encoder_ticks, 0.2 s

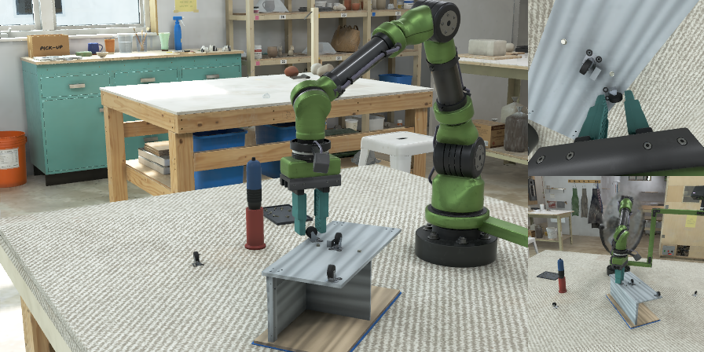R joints -26 22 -20 99 -12 71 84, 412 76 150, 0 0 -100, 99 -17 0, 28. Camera 1087 1149 540, -46 -85 -23, -88 48 -2
1747,2293,1822,3174,1914,2860,3003,28

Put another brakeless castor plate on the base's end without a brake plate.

1748,2293,1823,3174,1913,2860,2997,14
